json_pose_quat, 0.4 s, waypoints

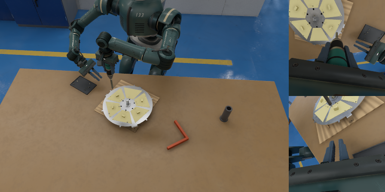R 409 -55 71, -6 83 -56, 94 -14 -31, 12. L 438 76 243, 0 0 -100, 11 -99 0, 36. Base. Camera 1065 728 1173, -50 -34 -80, -56 83 0
{"right": {"position": [0.409, -0.055, 0.071], "rotation": [0.400, -0.712, -0.521, -0.248], "gripper": 0.012}, "left": {"position": [0.438, 0.076, 0.243], "rotation": [0.000, -0.999, -0.055, 0.002], "gripper": 0.036}, "base": [0.000, 0.000, 0.000]}

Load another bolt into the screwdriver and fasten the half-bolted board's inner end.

{"right": {"position": [0.414, -0.080, 0.061], "rotation": [0.287, -0.864, -0.398, -0.110]}, "left": {"position": [0.475, 0.162, 0.236], "rotation": [0.000, -0.989, -0.151, -0.002], "gripper": 0.022}}
